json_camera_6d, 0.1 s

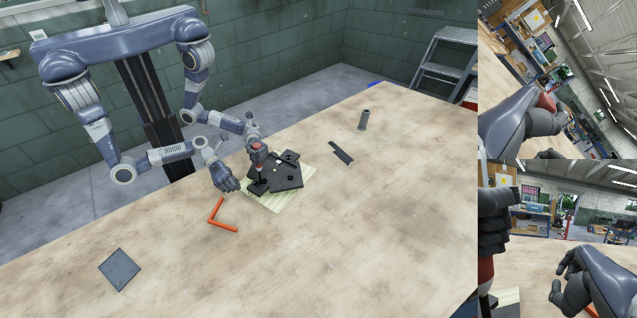R 5 111 891, 69 66 29, 8 33 -94, 1, tips 18 35 106, 19 59 108, 7 43 74, -10 40 66, -21 39 59. L 34 -2 828, -54 53 -66, -83 -21 51, 0, tips 36 -63 102, 20 -35 72, 6 -34 71, -9 -30 65, -22 -30 63. Base. Camera 829, -12 -72 -68
{"right": {"position": [0.005, 0.111, 0.891], "rotation": [0.720, -0.671, -0.177, 0.079, 0.333, -0.940], "gripper": 0.001, "thumb": [0.018, 0.035, 0.106], "index": [0.019, 0.059, 0.108], "middle": [0.007, 0.043, 0.074], "ring": [-0.010, 0.040, 0.066], "little": [-0.021, 0.039, 0.059]}, "left": {"position": [0.034, -0.002, 0.828], "rotation": [-0.133, -0.824, -0.551, -0.831, -0.211, 0.515], "gripper": 0.000, "thumb": [0.036, -0.063, 0.102], "index": [0.020, -0.035, 0.072], "middle": [0.006, -0.034, 0.071], "ring": [-0.009, -0.030, 0.065], "little": [-0.022, -0.030, 0.063]}, "base": [0.000, 0.000, 0.000]}

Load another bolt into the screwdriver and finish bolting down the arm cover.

{"right": {"position": [0.005, 0.112, 0.891], "rotation": [0.722, -0.669, -0.177, 0.078, 0.333, -0.940], "gripper": 0.001, "thumb": [0.018, 0.035, 0.105], "index": [0.019, 0.059, 0.108], "middle": [0.007, 0.043, 0.073], "ring": [-0.010, 0.040, 0.066], "little": [-0.021, 0.038, 0.059]}, "left": {"position": [0.035, 0.000, 0.831], "rotation": [-0.118, -0.830, -0.546, -0.834, -0.216, 0.508], "gripper": 0.001, "thumb": [0.034, -0.065, 0.101], "index": [0.021, -0.044, 0.057], "middle": [0.005, -0.046, 0.058], "ring": [-0.011, -0.043, 0.053], "little": [-0.021, -0.040, 0.047]}, "base": [0.000, 0.000, 0.000]}
